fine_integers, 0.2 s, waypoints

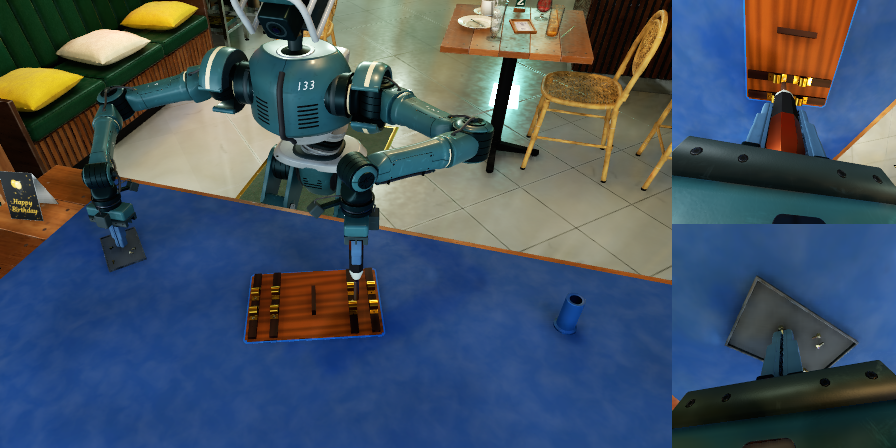R 448 -379 776, 7 0 -100, -5 100 0, 2. L 463 295 931, 0 -1 -100, -97 -26 0, 30. Base. Camera 1201 518 1663, -72 -26 -64, -32 95 -3
44785,-37929,77576,-803,30668,46,155,46283,29488,93123,24904,-19075,69,3047,0,0,0

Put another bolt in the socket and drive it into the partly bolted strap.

44972,-36423,79637,467,30784,1221,12,46410,28450,95360,24908,-19076,80,0,-3,-40,0
